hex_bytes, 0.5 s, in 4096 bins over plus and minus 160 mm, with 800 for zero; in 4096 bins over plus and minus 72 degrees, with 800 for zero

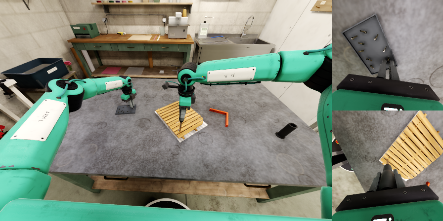R 84 399 399, 0 100 1, 12 -1 99, 34. L -269 578 662, 4 100 -3, 47 0 88, 9. Base. Camera 600, 0 69 72, 100 0 0

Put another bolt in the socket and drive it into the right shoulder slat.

8027FF81B800800800C6F8057FB8577F37FF808FFF800800800
